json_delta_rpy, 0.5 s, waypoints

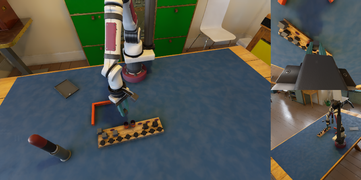R 345 -104 91, 10 7 -99, -62 79 0, 20. Camera 654 -95 614, -63 9 -77, 18 98 -3

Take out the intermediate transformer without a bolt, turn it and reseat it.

{"arm": {"position": {"x": 42.4, "y": -7.0, "z": 12.9}, "rotation": {"roll": 0.1, "pitch": 0.0, "yaw": -21.1}, "grip": 0.01}}
